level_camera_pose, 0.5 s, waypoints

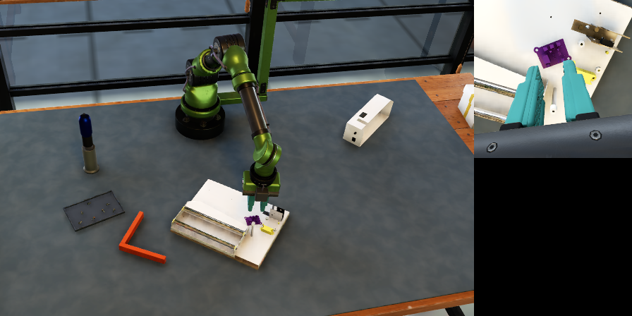R 135 1151 1060, -2 99 12, 100 2 3, 23. Camera 1243, 5 68 73, 100 -7 0
R534788515498599512600502503023

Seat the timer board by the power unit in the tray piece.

R530787518496599517598500522023
